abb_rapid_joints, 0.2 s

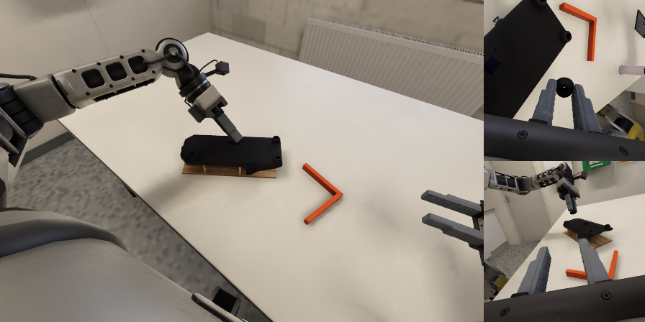R joints 45 66 -71 92 -9 65 -114, 399 -176 176, 0 100 0, 100 0 0, 38. L joints 50 64 -53 99 -68 73 -7, 429 217 150, 0 -68 -73, -52 -62 58, 21. Torso joints 386. Base. Head 27 50. Camera 109 35 495, 57 29 -77, 45 -89 0
T_ROB_R: MoveAbsJ [45.1,66.2,-70.6,92.3,-8.6,65.1,-113.6], vmax, fine, tool0;
T_ROB_R: g_MoveTo 38.2;
T_ROB_L: MoveAbsJ [50.1,64.0,-53.2,99.3,-67.7,72.5,-7.5], vmax, fine, tool0;
T_ROB_L: g_MoveTo 21.3;
Set_torso [386.1];
Set_base [0.0,0.0,0.0];
Set_head [26.9,50.0];

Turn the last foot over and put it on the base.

T_ROB_R: MoveAbsJ [45.0,66.4,-70.5,91.6,-8.5,66.1,-113.7], vmax, fine, tool0;
T_ROB_L: MoveAbsJ [54.8,64.4,-55.0,96.1,-77.2,80.7,-14.7], vmax, fine, tool0;
T_ROB_L: g_MoveTo 0.1;
Set_base [-0.2,0.0,0.0];
